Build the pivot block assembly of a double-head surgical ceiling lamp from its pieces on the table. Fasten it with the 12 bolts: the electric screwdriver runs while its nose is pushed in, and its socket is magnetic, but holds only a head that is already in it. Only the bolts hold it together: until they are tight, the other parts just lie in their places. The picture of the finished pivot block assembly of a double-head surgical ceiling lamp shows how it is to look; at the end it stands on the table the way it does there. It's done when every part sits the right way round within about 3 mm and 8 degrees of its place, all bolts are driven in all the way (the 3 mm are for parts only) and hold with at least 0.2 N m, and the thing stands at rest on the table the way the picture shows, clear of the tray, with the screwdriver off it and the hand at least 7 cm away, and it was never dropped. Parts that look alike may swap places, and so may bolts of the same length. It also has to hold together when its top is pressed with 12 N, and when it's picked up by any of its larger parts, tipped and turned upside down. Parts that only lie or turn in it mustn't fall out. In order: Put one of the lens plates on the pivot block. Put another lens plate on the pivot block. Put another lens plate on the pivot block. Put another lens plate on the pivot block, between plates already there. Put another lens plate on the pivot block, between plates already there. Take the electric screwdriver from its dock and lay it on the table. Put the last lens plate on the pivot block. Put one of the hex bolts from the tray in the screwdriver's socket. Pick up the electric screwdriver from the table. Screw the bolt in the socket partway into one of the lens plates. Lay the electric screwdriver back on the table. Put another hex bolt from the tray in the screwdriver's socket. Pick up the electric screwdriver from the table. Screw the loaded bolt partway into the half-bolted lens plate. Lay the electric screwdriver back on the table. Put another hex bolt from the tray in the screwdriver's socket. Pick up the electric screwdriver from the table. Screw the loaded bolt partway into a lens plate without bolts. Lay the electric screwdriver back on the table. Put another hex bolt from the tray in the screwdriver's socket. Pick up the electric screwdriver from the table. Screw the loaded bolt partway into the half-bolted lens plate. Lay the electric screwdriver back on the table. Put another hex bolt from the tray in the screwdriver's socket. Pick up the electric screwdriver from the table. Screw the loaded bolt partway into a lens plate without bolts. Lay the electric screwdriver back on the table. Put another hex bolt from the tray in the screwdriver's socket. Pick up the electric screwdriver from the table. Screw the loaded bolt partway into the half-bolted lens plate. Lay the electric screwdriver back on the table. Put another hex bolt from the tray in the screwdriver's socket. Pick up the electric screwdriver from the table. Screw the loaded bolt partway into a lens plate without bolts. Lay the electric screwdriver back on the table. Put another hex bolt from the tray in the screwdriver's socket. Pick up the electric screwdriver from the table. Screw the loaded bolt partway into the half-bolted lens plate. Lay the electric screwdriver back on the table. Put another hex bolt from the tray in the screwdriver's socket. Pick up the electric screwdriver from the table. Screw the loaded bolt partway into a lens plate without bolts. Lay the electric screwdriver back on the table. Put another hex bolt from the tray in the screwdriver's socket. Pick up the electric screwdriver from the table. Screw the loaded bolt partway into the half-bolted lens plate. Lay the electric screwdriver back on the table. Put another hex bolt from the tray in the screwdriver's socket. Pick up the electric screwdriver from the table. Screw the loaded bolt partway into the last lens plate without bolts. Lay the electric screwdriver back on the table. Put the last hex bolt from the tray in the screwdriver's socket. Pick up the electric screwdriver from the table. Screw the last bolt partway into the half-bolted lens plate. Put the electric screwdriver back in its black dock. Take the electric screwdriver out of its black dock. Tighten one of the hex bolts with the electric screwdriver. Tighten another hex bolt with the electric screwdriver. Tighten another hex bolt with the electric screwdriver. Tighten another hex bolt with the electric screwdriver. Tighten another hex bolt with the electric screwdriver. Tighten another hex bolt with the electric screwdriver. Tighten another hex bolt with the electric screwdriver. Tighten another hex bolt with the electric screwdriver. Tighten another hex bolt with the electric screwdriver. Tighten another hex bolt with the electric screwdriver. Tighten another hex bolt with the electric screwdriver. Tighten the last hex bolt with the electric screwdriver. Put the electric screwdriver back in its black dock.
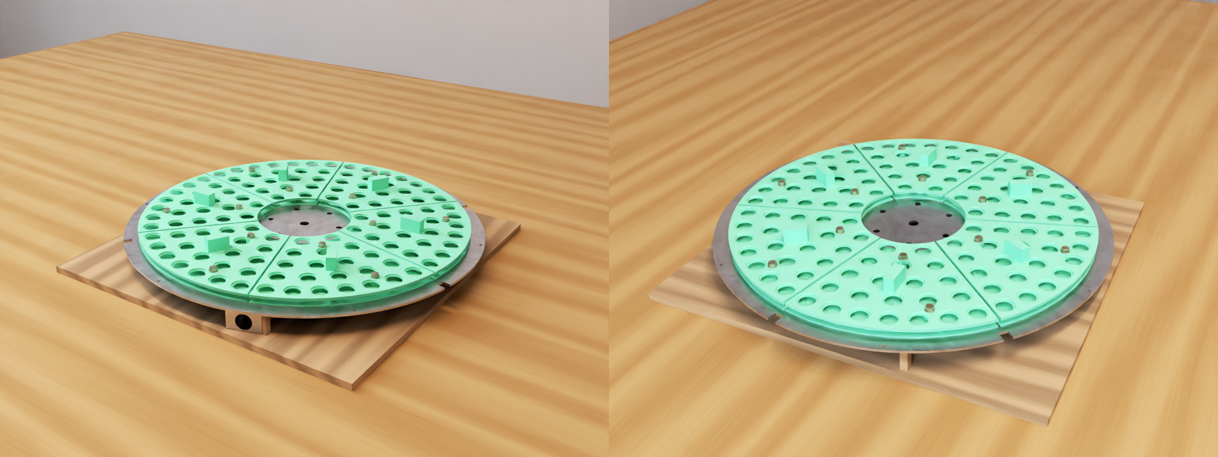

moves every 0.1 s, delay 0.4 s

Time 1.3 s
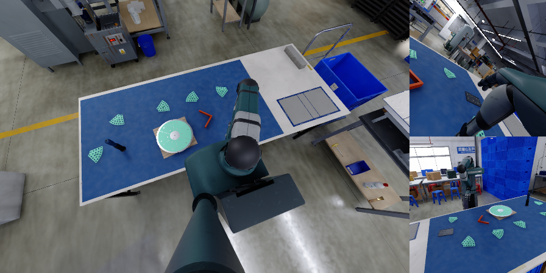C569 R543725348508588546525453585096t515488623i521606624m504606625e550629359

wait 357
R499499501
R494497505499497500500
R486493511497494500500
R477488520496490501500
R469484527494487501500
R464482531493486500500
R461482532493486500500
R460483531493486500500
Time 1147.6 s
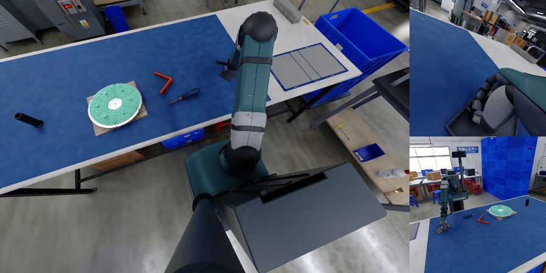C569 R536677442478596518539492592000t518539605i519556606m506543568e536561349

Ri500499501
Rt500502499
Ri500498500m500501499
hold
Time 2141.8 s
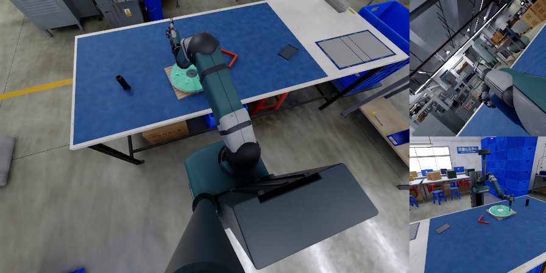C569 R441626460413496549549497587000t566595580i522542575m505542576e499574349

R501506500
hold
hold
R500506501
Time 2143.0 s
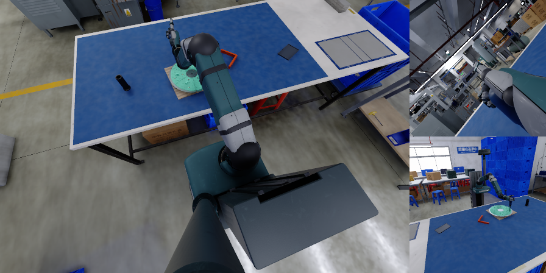C569 R441627460413496549549497587000t566595580i522542575m505542576e499574350

hold
hold
hold
hold
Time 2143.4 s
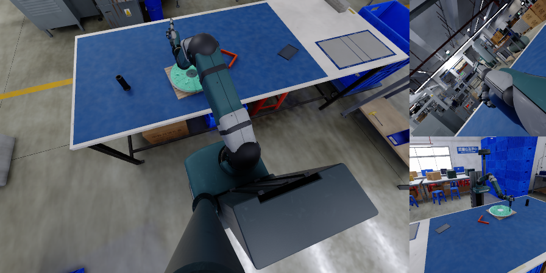C569 R441627460413496549549497587000t566595580i522542575m505542576e499574350

hold
R500507501
hold
hold
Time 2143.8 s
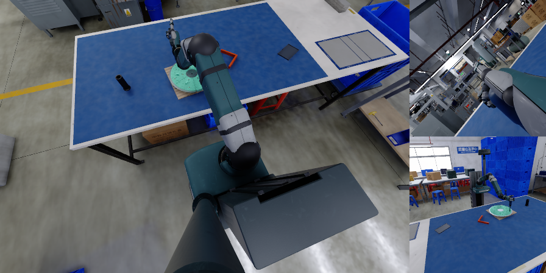C569 R441627460413496549549497587000t566595580i522542575m505542576e499574350

R501506500
hold
hold
hold
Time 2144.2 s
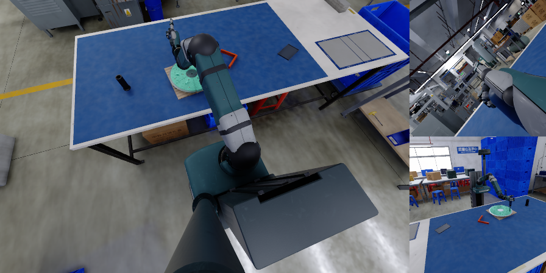C569 R441627461413496549549497587000t566595580i522542575m505542576e499575350

hold
R502503500
R502499500
R501494500
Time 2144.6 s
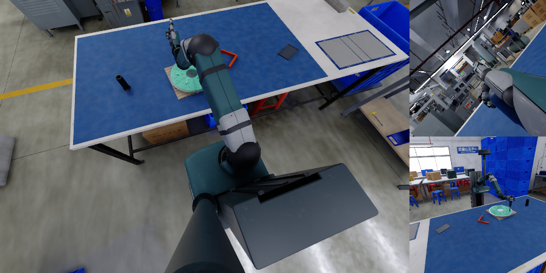C569 R441627460413497549549497587000t566595580i522542575m505542576e499575350

R500492500
R500492500
hold
hold
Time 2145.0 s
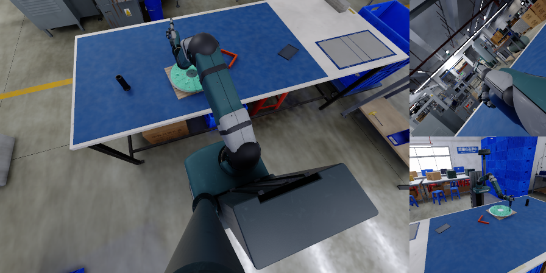C569 R441627460413496549549497587000t566595580i522542575m505542576e499574349

hold
hold
hold
hold
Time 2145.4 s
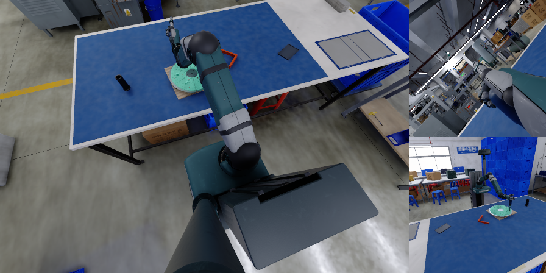C569 R441624460413495549549497587000t565595580i521542575m505542576e499573349

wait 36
R500494500
R500488500
R500484500
R500482500
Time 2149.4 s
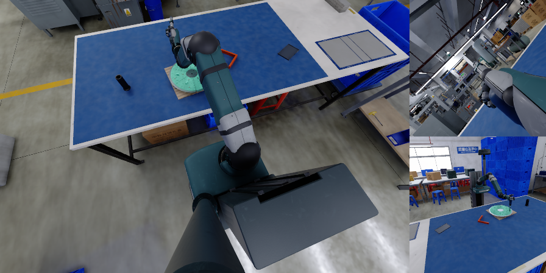C569 R441624460413495549549497587000t565595580i521542575m505542576e499573349

R499478499
R496473498
R485477494500498499500
R473484490500496499500
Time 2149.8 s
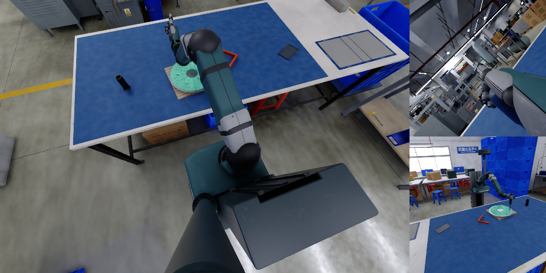C569 R441620460413495549549497587000t565595580i521542575m505542576e500570348

R463489487499494500500
R458490485499494500500
R457492484500494499500
R457492483500493499500
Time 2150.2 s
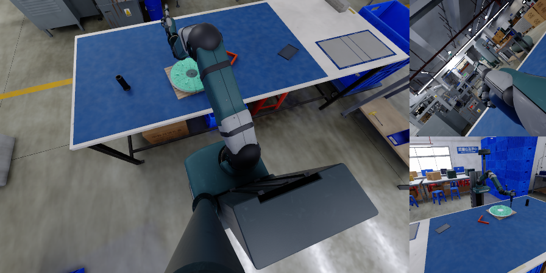C569 R437611459412495547547497588000t565595580i521542575m505542576e500565345

R456494482500493500500
R457494481500493500500
R458495481500494499500
R459493480500494499500
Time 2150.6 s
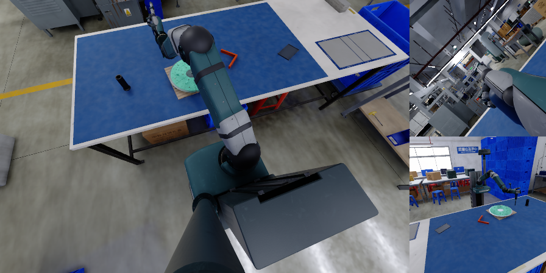C569 R420607453408495539539497592000t565595580i521542574m505542576e494565342

R459493477500494499500
R460493476500494499500
R461493474499494499500
R461492473499494500500
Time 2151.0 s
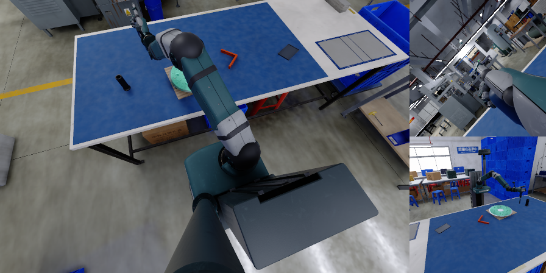C569 R402605445405495530530497595000t565595580i521542574m505542576e488568339

R462491472500493500500
R463493472500494499500
R463493472500494499500
R464494472500494500500
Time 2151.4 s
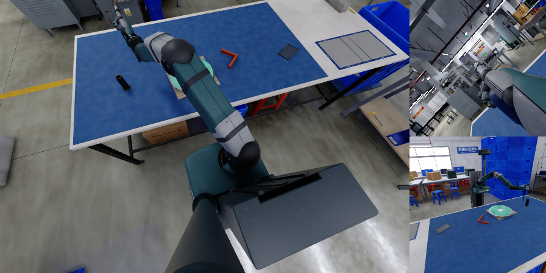C569 R385602435402495521521497598000t565595580i521542574m505542576e482569336

R466496472500494500500
R468498474500495499500
R475503479500496499500
R483511485500497499500
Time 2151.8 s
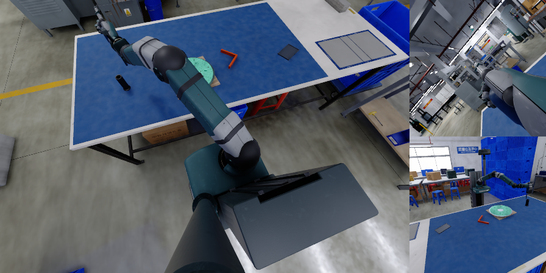C569 R369600423401495512512497599000t565595580i521542574m505542576e476571332

R492514492
R497513497
R500508499
R500503499
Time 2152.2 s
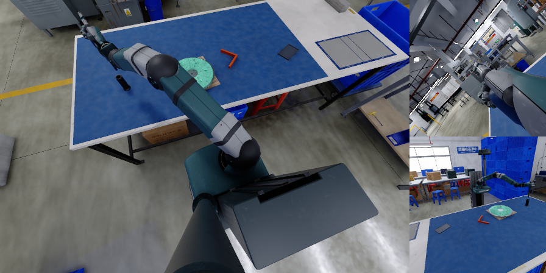C569 R357600414400495505505497600000t565595580i521542574m505542576e471575329

hold
hold
hold
hold
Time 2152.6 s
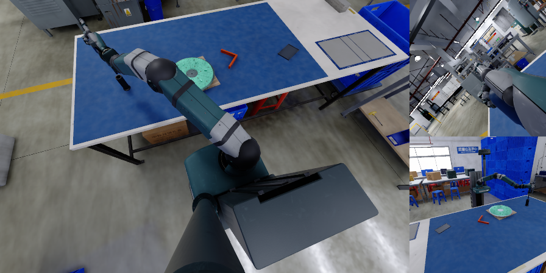C569 R355605412400495504505497600000t565595580i521542574m505542576e469578329

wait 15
R501503498
R503509497499500499500
R502517498
R501523499
R500528500
R500528500
